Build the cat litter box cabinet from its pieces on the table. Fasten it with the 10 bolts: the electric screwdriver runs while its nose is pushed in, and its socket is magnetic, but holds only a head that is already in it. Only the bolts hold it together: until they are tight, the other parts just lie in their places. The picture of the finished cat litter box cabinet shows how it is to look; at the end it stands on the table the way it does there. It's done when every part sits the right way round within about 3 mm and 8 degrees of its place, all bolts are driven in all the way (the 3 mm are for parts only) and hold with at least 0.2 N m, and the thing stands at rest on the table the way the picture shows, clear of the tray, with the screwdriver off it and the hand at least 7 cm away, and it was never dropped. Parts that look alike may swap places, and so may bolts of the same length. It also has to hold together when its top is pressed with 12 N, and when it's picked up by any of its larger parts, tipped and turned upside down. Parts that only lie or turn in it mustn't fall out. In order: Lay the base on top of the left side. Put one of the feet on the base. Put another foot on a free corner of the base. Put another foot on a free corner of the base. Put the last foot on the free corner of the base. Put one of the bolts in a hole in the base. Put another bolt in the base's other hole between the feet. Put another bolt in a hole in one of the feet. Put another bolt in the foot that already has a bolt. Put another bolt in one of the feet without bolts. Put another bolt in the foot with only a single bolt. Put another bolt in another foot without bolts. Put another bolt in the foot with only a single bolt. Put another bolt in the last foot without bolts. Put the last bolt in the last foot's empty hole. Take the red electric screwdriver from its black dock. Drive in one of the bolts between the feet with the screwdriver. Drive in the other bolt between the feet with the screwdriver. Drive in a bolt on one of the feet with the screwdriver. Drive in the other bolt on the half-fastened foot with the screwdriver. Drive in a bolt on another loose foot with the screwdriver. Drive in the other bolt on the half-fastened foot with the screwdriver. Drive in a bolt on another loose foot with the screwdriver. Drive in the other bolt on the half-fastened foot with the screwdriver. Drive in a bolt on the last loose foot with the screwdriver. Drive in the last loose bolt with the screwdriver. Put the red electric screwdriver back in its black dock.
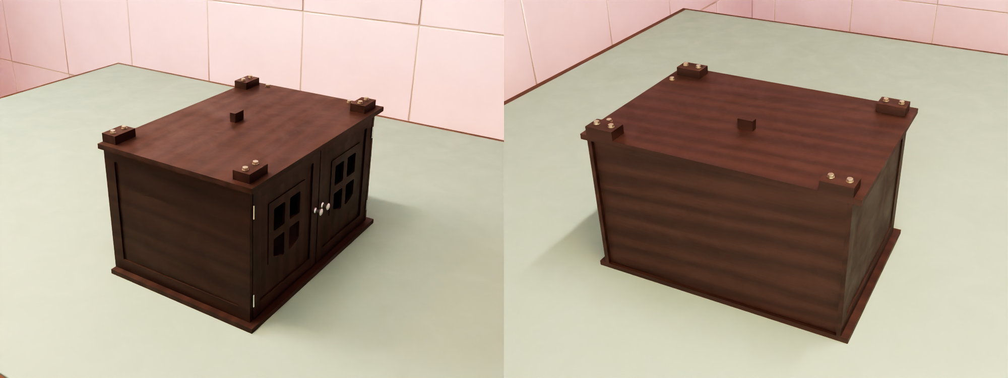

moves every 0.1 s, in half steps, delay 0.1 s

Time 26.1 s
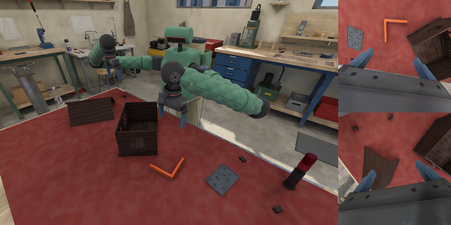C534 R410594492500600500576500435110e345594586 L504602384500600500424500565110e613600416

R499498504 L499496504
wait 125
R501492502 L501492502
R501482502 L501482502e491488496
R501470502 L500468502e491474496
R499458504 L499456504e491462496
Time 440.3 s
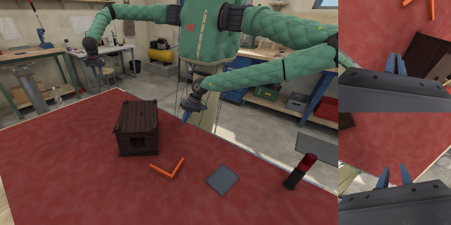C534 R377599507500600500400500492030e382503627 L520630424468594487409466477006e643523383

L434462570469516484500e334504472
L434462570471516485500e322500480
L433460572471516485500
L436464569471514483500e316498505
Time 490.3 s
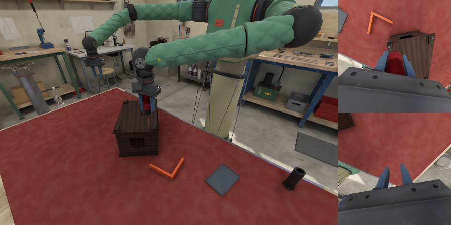C534 R377599508500600500400500492030e428504617 L477593394500600500406500535037e601508386

hold
L502504500
hold
hold
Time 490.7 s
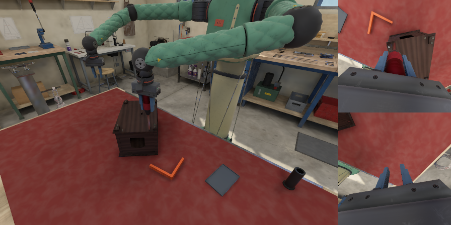C534 R377599508500600500400500492030e428504617 L477593394501600500406500535037e601509387

L503504503
hold
hold
hold
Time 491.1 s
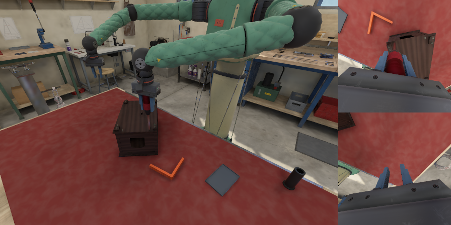C534 R377599508500600500400500492030e428504617 L477594394500600500406500535037e601509387

hold
hold
hold
hold
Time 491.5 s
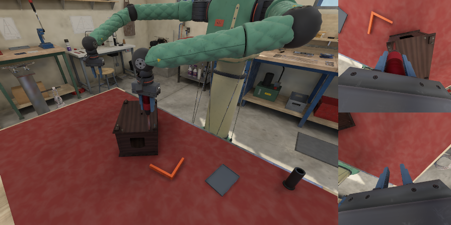C534 R377599508500600500400500492030e428504617 L477594394501600500406500535037e601509387

L504504501
hold
hold
hold
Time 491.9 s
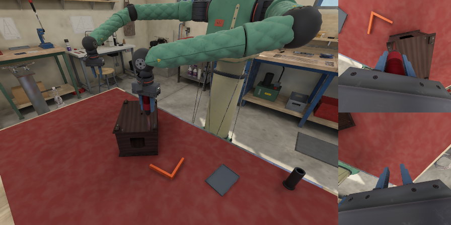C534 R377599508500600500400500492030e428504617 L477594394500600500406500535037e601509387

hold
L504504501
hold
hold
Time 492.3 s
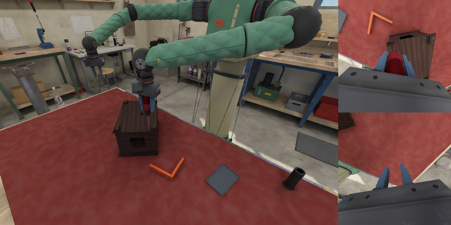C534 R377599508500600500400500492030e428504617 L477594394500600500406500535037e601509387

L503504503
hold
hold
L502504500
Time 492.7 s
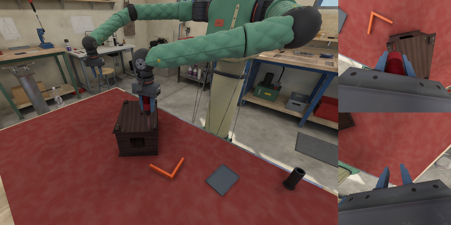C534 R377599508500600500400500492030e428504617 L477594394500600500406500535037e601509387

hold
hold
L504504501
hold
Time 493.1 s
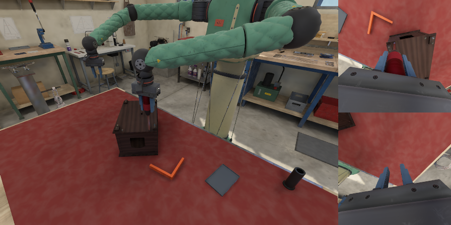C534 R377599508500600500400500492030e428504617 L477594394501600500406501535037e601509387

hold
hold
L503504503
L503506503
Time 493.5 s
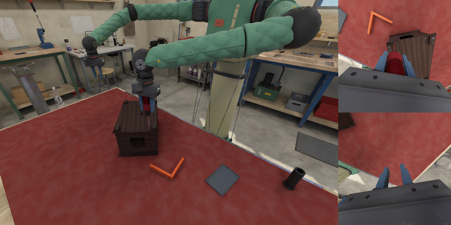C534 R377599508500600500400500492030e428504617 L477594394500600500406500535037e601509387

hold
L504504501
hold
hold
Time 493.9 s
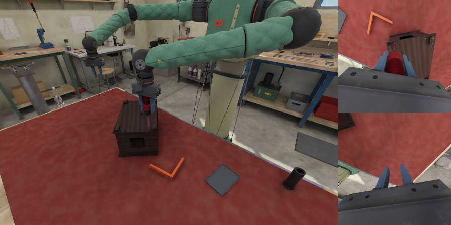C534 R377599508500600500400500492030e428504617 L477594394500600500406500535037e601509387

hold
hold
hold
L504506501
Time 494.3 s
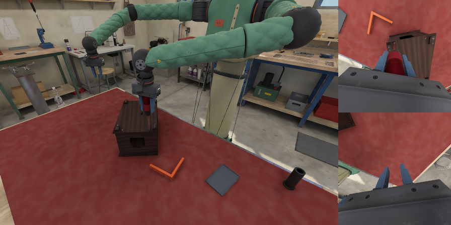C534 R377599508500600500400500492030e428504617 L477595394500600500406500535037e601509387

hold
hold
hold
hold
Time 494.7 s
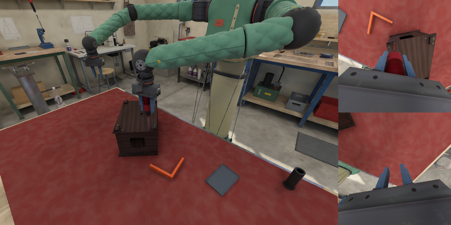C534 R377599508500600500400500492030e428504617 L477595394500600500406500535037e601510387

hold
hold
hold
hold
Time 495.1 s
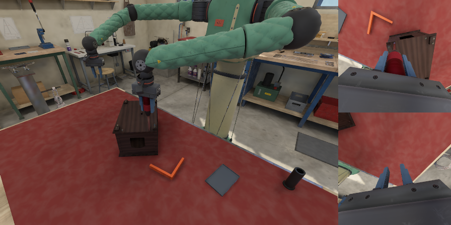C534 R377599508500600500400500492030e428504617 L477595394500600500406500535037e601510387

L503506503
hold
L504504501
hold
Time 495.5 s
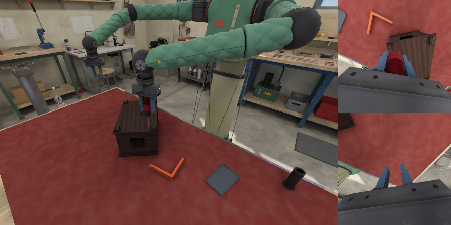C534 R377599508500600500400500492030e428504617 L477595394500600500406500535037e601510387

hold
hold
L504506501
hold
hold
